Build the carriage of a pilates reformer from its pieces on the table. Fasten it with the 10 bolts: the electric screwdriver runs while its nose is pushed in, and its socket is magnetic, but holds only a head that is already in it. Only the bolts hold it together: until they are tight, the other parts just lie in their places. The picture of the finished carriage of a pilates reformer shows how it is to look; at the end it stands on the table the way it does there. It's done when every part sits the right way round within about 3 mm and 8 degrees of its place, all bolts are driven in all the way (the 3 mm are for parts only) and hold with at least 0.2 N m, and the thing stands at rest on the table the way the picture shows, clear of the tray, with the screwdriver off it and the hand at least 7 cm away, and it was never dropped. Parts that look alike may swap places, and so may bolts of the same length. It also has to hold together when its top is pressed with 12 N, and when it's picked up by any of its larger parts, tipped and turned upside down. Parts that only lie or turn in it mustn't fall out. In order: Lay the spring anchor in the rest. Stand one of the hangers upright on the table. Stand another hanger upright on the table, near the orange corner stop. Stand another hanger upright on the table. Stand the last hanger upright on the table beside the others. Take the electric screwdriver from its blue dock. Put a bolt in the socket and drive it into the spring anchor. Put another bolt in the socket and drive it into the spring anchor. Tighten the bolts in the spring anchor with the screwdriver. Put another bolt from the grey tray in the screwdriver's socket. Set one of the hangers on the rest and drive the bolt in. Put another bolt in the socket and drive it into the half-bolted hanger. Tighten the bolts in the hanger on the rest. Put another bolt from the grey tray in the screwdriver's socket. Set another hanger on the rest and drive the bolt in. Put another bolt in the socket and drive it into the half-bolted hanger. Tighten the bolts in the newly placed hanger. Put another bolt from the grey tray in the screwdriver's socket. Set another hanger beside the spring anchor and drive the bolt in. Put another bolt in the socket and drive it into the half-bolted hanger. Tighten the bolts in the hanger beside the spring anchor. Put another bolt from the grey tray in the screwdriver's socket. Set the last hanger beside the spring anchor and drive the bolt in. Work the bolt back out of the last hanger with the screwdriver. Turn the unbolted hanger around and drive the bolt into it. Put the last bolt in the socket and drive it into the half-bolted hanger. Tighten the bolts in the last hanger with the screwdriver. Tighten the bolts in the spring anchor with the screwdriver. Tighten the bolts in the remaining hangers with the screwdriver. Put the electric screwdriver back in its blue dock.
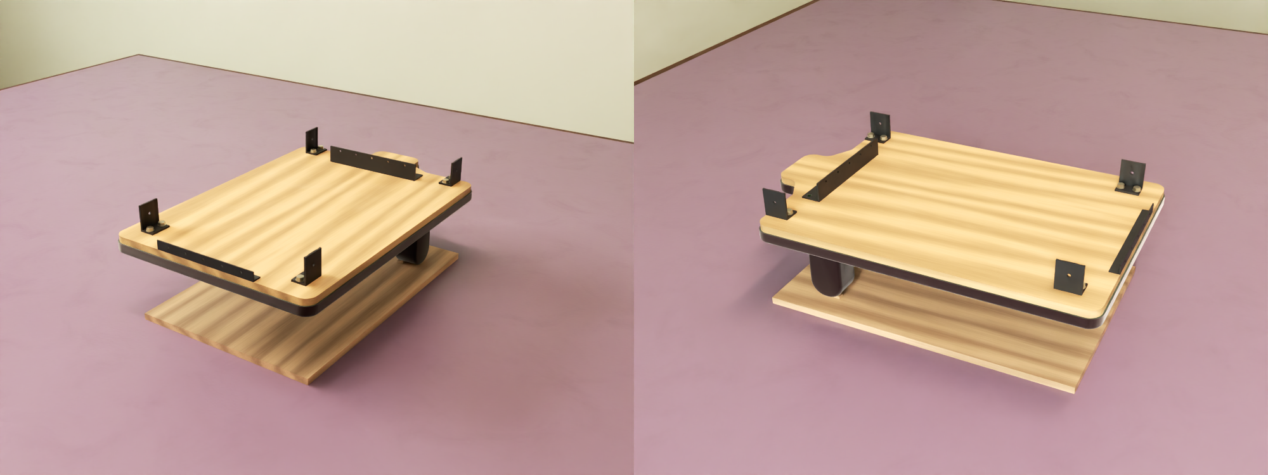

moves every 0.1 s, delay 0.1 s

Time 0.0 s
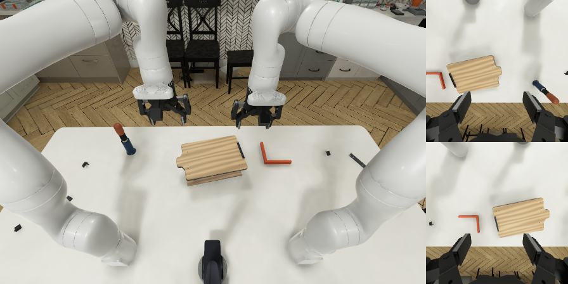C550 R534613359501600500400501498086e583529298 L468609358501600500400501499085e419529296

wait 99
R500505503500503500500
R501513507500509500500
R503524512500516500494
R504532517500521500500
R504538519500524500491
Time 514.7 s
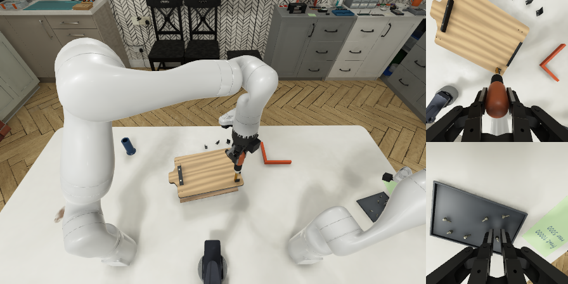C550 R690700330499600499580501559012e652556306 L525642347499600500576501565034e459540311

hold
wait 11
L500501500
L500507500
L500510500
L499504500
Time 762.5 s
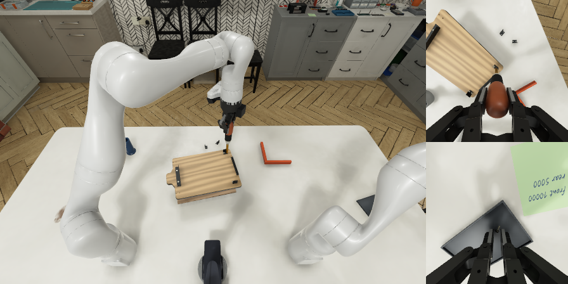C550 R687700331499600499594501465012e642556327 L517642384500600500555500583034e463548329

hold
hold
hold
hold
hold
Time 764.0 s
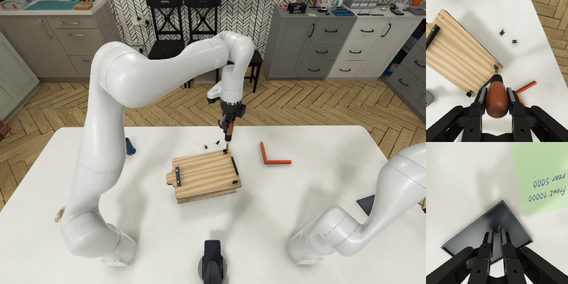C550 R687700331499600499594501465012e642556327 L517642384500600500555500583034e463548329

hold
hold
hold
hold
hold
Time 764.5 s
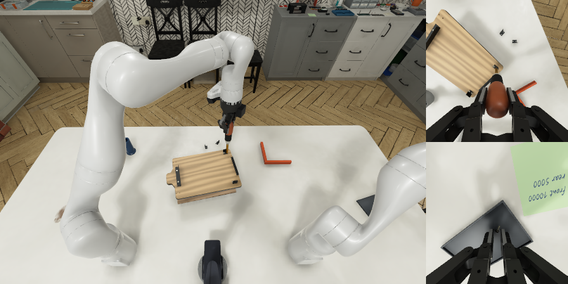C550 R687700331499600499594501465012e642556327 L517642384500600500555500583034e463548329

hold
hold
hold
hold
hold
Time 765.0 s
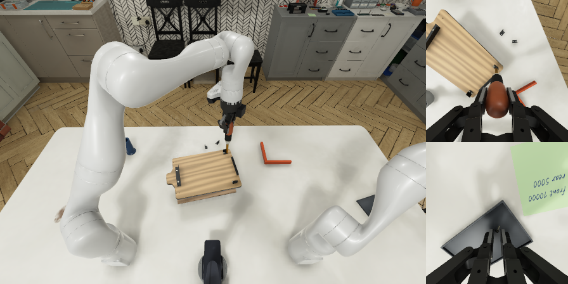C550 R687700331499600499594501465012e642556327 L517642384500600500555500583034e463548329

hold
hold
hold
hold
hold
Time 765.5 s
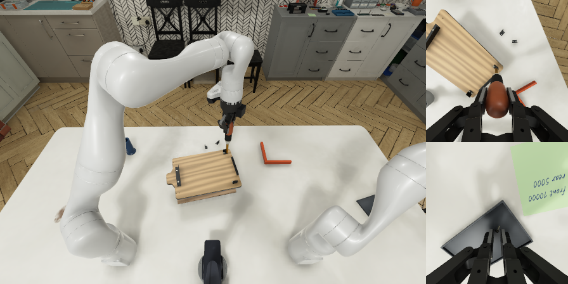C550 R687700331499600499594501465012e642556327 L517642384500600500555500583034e463548329

hold
hold
hold
hold
hold
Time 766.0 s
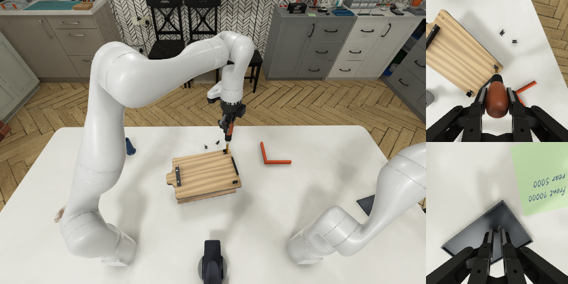C550 R687700331499600499594501465012e642556327 L517642384500600500555500583034e463548329

hold
hold
hold
hold
hold
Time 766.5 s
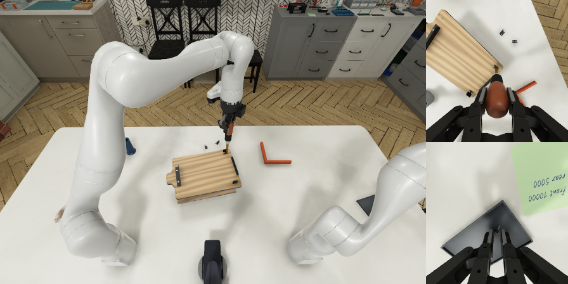C550 R687700331499600499594501465012e642556327 L517642384500600500555500583034e463548329

hold
hold
hold
hold
hold
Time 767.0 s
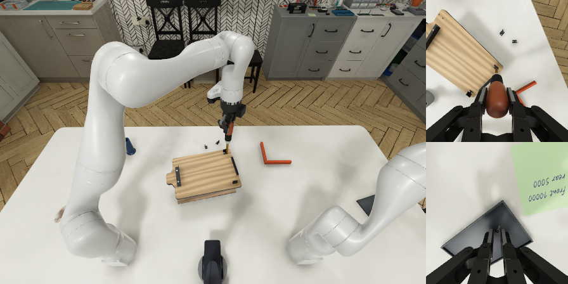C550 R687700331499600499594501465012e642556327 L517642384500600500555500583034e463548329

hold
hold
hold
hold
hold
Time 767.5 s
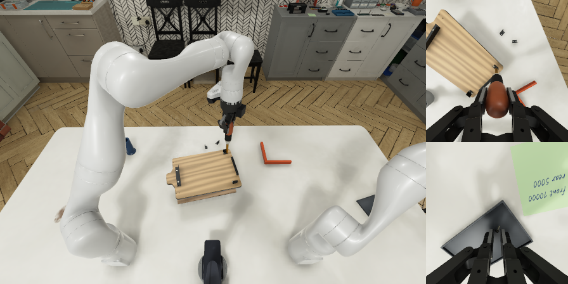C550 R687700331499600499594501465012e642556327 L517642384500600500555500583034e463548329

hold
hold
hold
hold
hold
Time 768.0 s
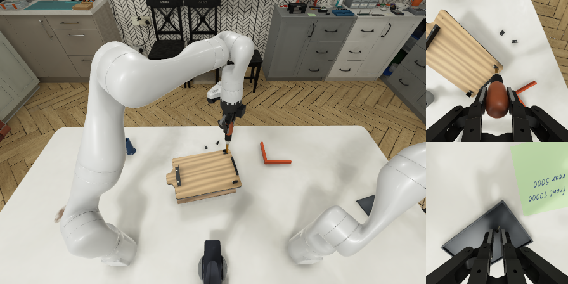C550 R687700331499600499594501465012e642556327 L517642384500600500555500583034e463548329

hold
hold
hold
R500500500500503500500 L500500500500499500500
R500500501500511500500 L500500500500497500500
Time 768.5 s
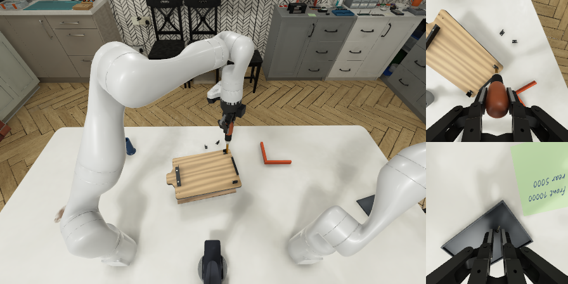C550 R687700331499600499593501464012e642556327 L517642384500600500555500583034e463548329

R500499501500520500500 L500499500500495500500
R501498501500527500500 L500498500500495500500
R501498501500530500500 L500497500
R501498501500532500500 L501496500500502500500
R501498501500532500500 L501495500
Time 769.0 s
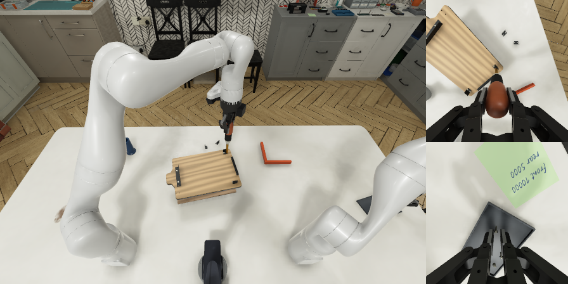C550 R687699331499600500570501428012e640557332 L517642384500600500550500587034e463549328

R502498502500532500500 L500494501500499500500
R501499502500531500500e493506517 L500495500500497500500
R501499501500531500500 L500498500500497500500
R500499501500530500500
R501499501500530500500 L500499500
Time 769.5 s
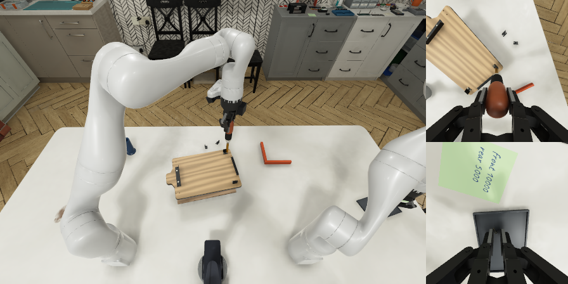C550 R688698332499600501517501402012e637560339 L517640384500600500548500587034e463549328

R500499501500530500497
R501499501500529500500
R501498502500528500500
R501498501500529500500
R501499501500529500500
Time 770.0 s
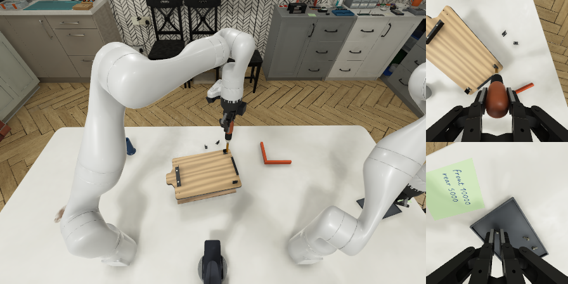C550 R688697332499600501463501407008e634563346 L517640384500600500549500587034e463549328

R501499500499528500500
R501499501500527500500
R501498501500527500500
R501499500500527500500e496510514
R501499502500527500500
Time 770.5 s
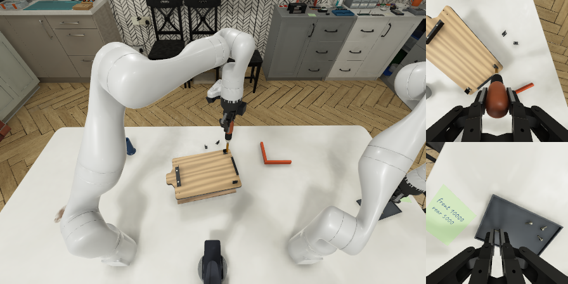C550 R688697333500600501425501434008e632566351 L517640384500600500549500587034e463549328

R501499501500527501500
R501499501500526500500
R501499500500526500500
R501499502500526500500
R502499500500526500500
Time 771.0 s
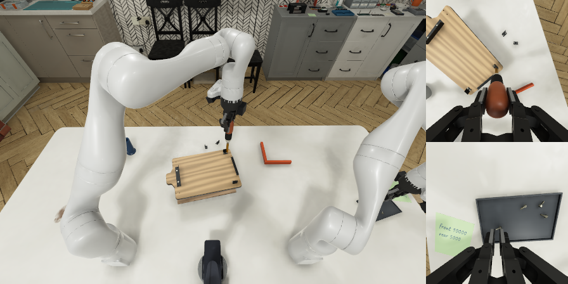C550 R689696334501600501401501483008e630571357 L517640384500600500549500587034e463549328

R500499502500525501500
R501498501500525500500
R501499501500525500500
R501499501500525500500
R501499501500525500500
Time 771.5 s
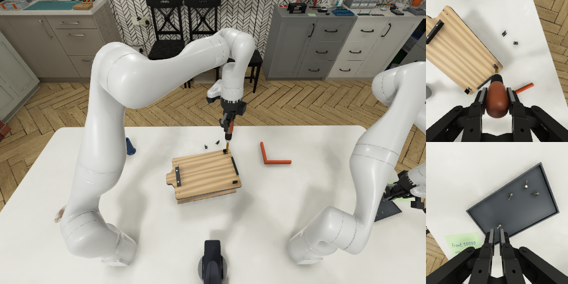C550 R689695334501600500405501530008e628575362 L517640384500600500549500587034e463549328

R501499501500525500500e498510509
R501499500500525500500
R501499501500523500500
R500499501501519500500
R500500500500513501500
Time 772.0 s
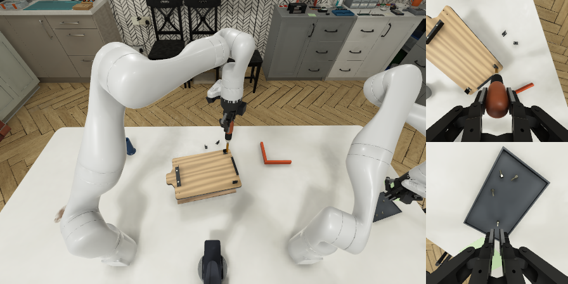C550 R690694335501600500425501566008e627580366 L517640384500600500549500587034e463549328

R500499499500507500500
R500500500500502500500
hold
hold
hold
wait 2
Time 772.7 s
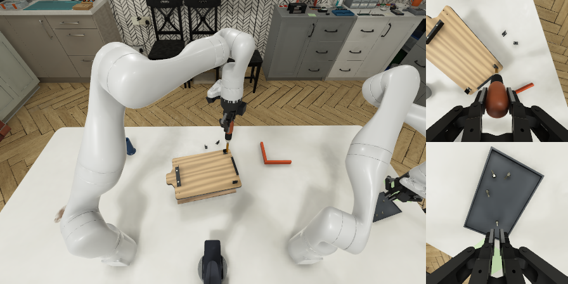C550 R690694335501600500434501575008e627581366 L517640384500600500549500587034e463549328

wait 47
R500504500500499500500 L497498498
R500510500500497500500 L493498497
R500512499 L492498497
R501508500 L492500498
R500505500 L496501499
R499504500 L499501501
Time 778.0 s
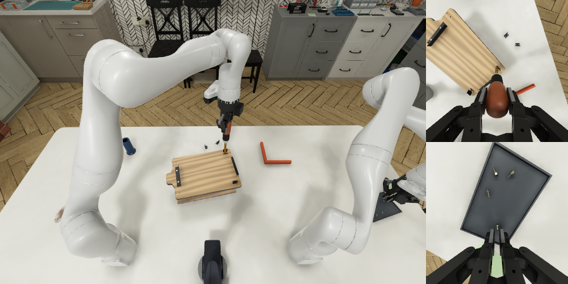C550 R690698335501600500432501573008e628582367 L514640383500600500549500587034e461547327

R499504500
R500503500 L499501501
R500502500 L499501500
hold
L499501499
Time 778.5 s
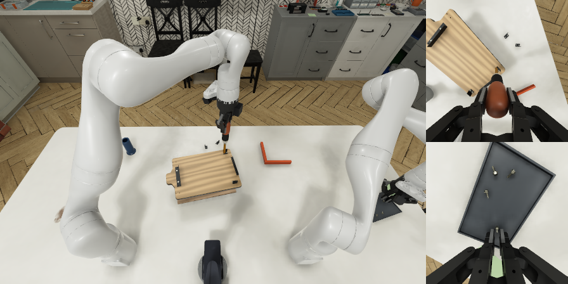C550 R690700335501600500432501573008e629583367 L514640383500600500549500587034e461547327

L500502499
hold
L501502500
hold
hold
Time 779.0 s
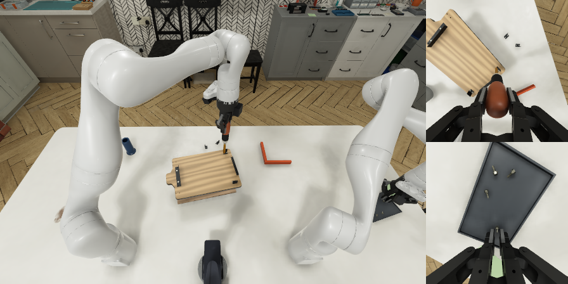C550 R690700335501600500432501573008e629583367 L514640383500600500548500587034e461547327

hold
hold
hold
hold
hold
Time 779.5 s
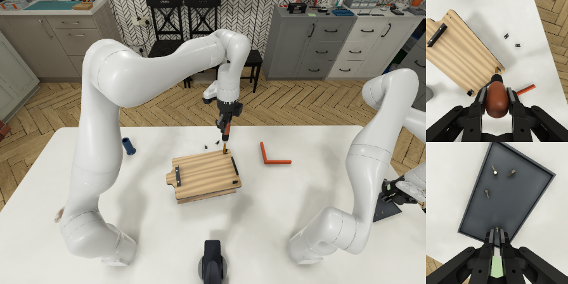C550 R690700335501600500432501573008e629583367 L514640383500600500548500587034e461547327

hold
hold
hold
hold
hold
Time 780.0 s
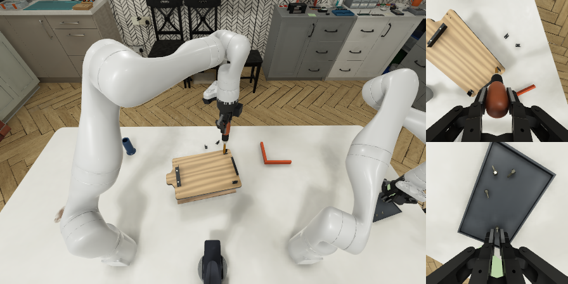C550 R690700335501600500432501573008e629583367 L514641383500600500548500587034e461547327

hold
hold
hold
hold
hold
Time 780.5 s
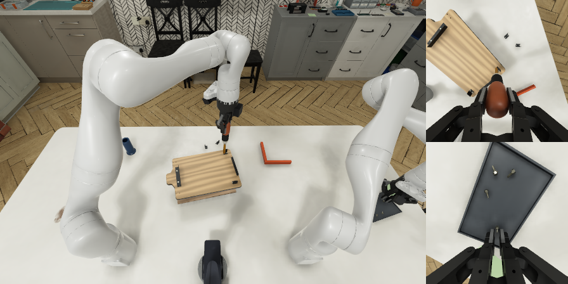C550 R690700335501600500432501573008e629583367 L514641383500600500548500587034e461547327

hold
hold
hold
hold
hold
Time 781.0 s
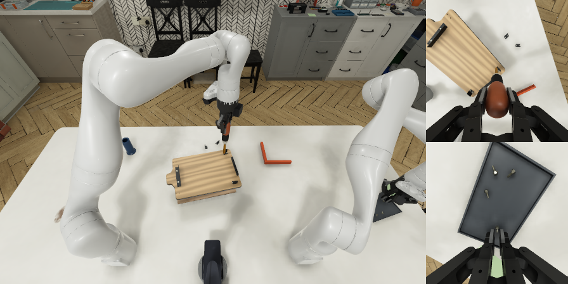C550 R690700335501600500432501573008e629583367 L514641383500600500549500587034e461547327

hold
L500503500
L501508500
L501511500
L500509500
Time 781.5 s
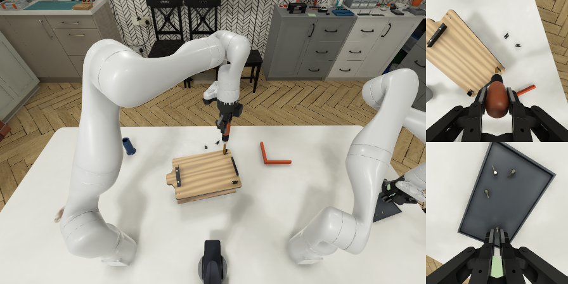C550 R690700335501600500432501573008e629583367 L514642383500600500548500587034e461547327

L499507500
L499506499
hold
hold
L500505499
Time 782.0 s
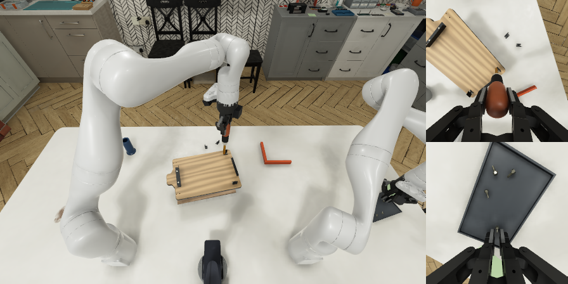C550 R690700335501600500432501573008e629583367 L514643383500600500548500587034e461547327

L500506500
L500502500
L500496500
L500494500
L500494500
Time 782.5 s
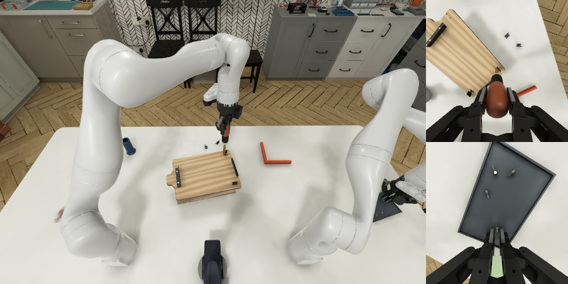C550 R690700335501600500432501573008e629583367 L514643383500600500549500587034e461547327

hold
L500497500
hold
hold
hold
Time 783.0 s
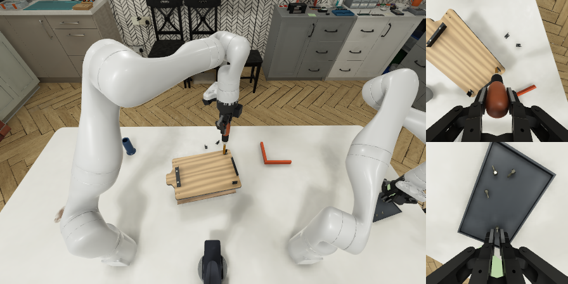C550 R690700335501600500432501573008e629583367 L514641383500600500549500587034e461547327

hold
hold
hold
hold
hold
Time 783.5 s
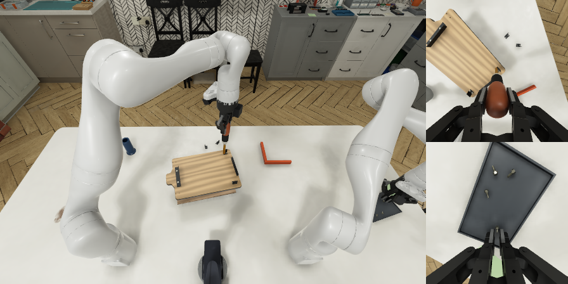C550 R690700335501600500432501573008e629583367 L514641383500600500549500587034e461547327

hold
hold
hold
hold
hold
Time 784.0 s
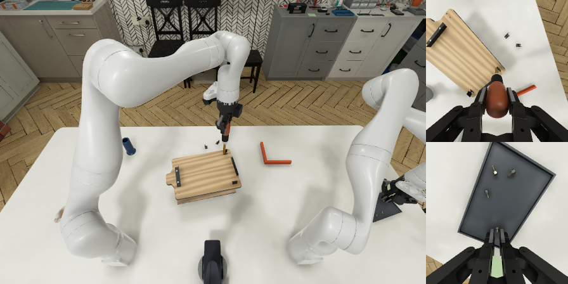C550 R690700335501600500432501573008e629583367 L514641383500600500549500587034e461547327

hold
hold
hold
hold
hold
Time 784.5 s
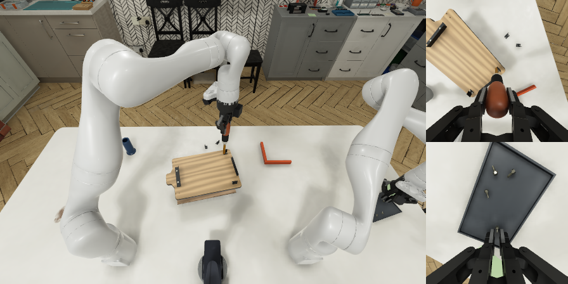C550 R690700335501600500432501573008e629583367 L514641383500600500549500587034e461547327

hold
hold
hold
hold
hold
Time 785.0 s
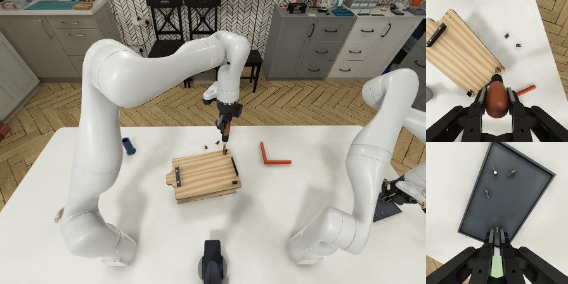C550 R690700335501600500432501573008e629583367 L514641383500600500549500587034e461547327

hold
hold
hold
hold
hold
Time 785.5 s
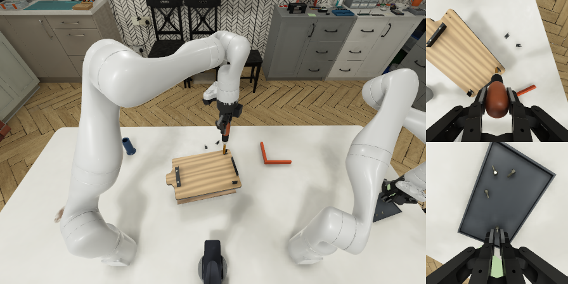C550 R690700335501600500432501573008e629583367 L514641383500600500549500587034e461547327

hold
hold
hold
hold
hold
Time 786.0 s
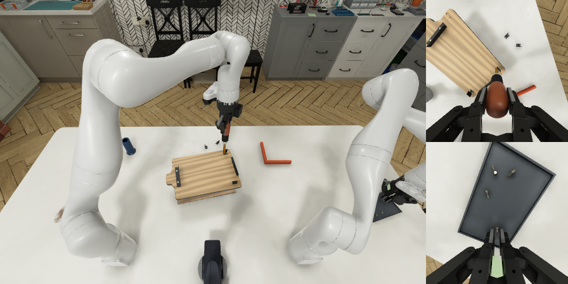C550 R690700335501600500432501573008e629583367 L514641383500600500549500587034e461547327

hold
hold
hold
hold
hold
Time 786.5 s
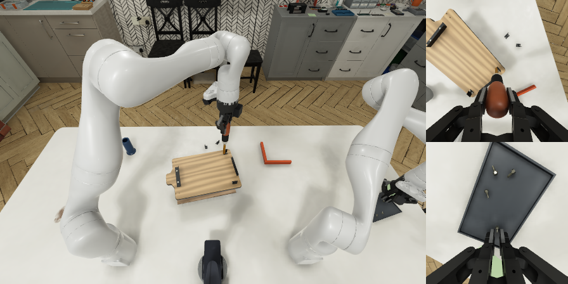C550 R690700335501600500432501573008e629583367 L514641383500600500549500587034e461547327

hold
hold
hold
hold
hold
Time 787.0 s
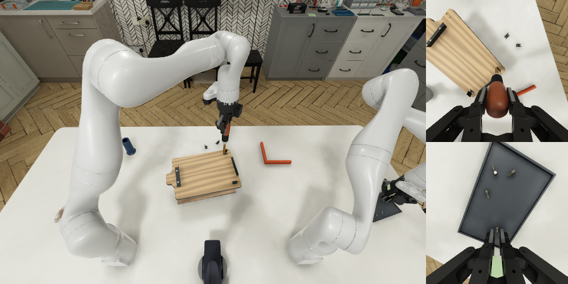C550 R690700335501600500432501573008e629583367 L514641383500600500549500587034e461547327

hold
hold
hold
hold
hold
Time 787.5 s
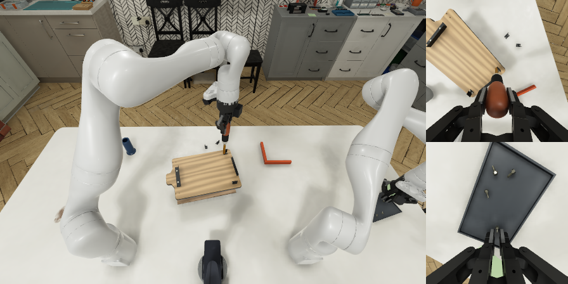C550 R690700335501600500432501573008e629583367 L514641383500600500549500587034e461547327

hold
hold
hold
hold
hold
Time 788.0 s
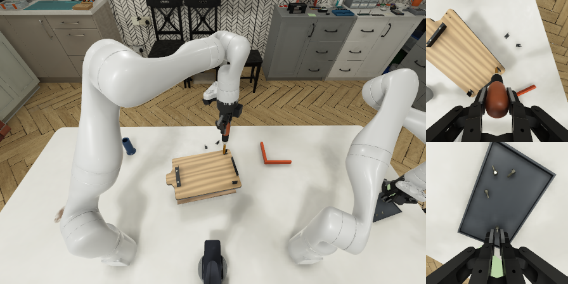C550 R690700335501600500432501573008e629583367 L514641383500600500549500587034e461547327

L500502500
L500507500
L500510499
hold
L500506499
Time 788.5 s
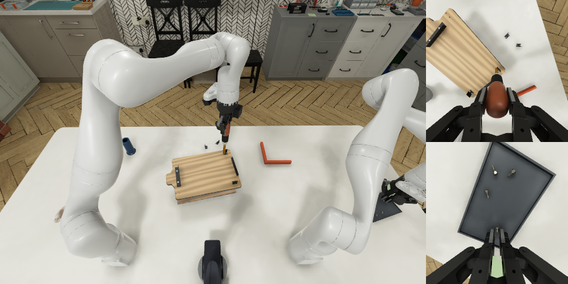C550 R690700335501600500432501573008e629583367 L514642383500600500549500587034e461547327

L500506500
hold
L500506500
L500503500
L500498500
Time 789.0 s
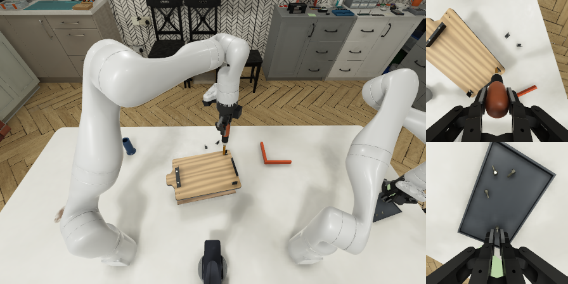C550 R690700335501600500432501573008e629583367 L514643383500600500548500587034e461547327

L500495500
L500495501
L500496501
hold
hold
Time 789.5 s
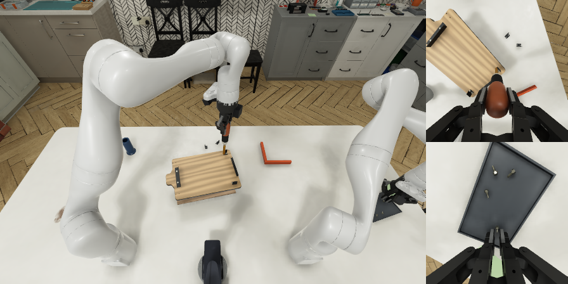C550 R690700335501600500432501573008e629583367 L514642383500600499549500587034e461547327

hold
hold
hold
hold
hold
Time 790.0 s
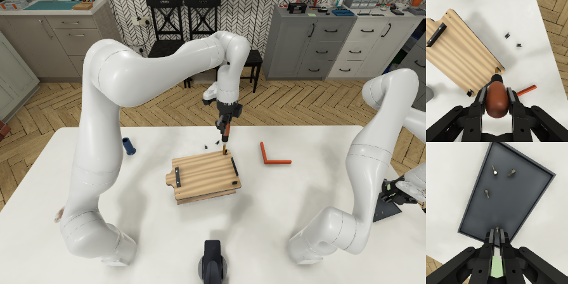C550 R690700335501600500432501573008e629583367 L514642383500600499549501587034e461547327

hold
hold
hold
hold
hold
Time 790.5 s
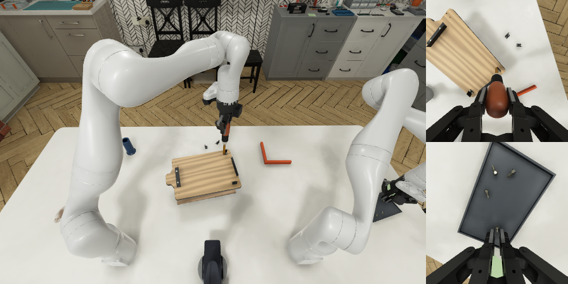C550 R690700335501600500432501573008e629583367 L514642383500600499549501587034e461547327

hold
hold
hold
hold
hold
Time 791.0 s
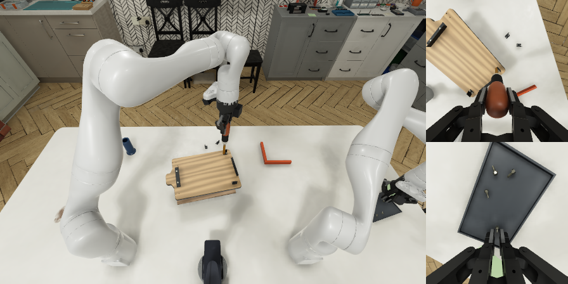C550 R690700335501600500432501573008e629583367 L514642383500600499549501587034e461547327

hold
hold
hold
hold
hold
